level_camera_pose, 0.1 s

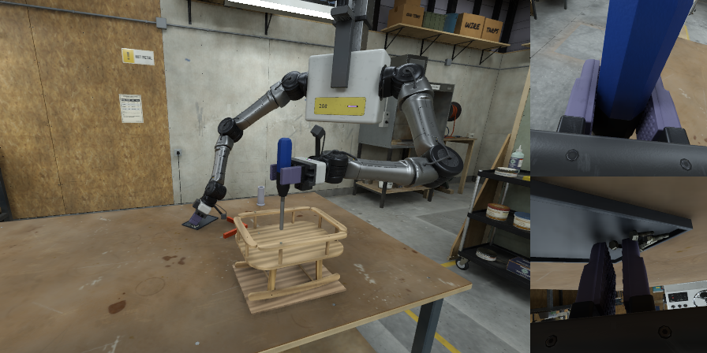R -312 495 1059, -57 82 -11, 20 0 -98, 10. L 39 141 569, -85 1 -53, -53 0 85, 32. Base. Camera 519, 1 25 97, 100 -3 0
R422624515443582489520500402010 L510535392415501447447500585032 B500500500

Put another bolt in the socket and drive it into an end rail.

R422624515443582488520500402007 L510535392415501447447500585020
